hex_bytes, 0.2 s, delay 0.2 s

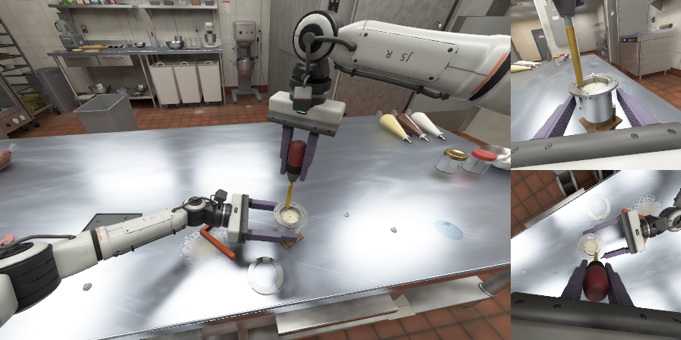R 89 277 358, -2 100 3, -88 -3 47, 36. L 94 443 341, 98 17 0, 0 0 -100, 86. Base. Head 0 37. Camera 502, 0 61 79, 100 0 0

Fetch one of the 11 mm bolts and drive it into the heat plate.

800800800800800800CCA7FC809802800800800A4C800800800800800
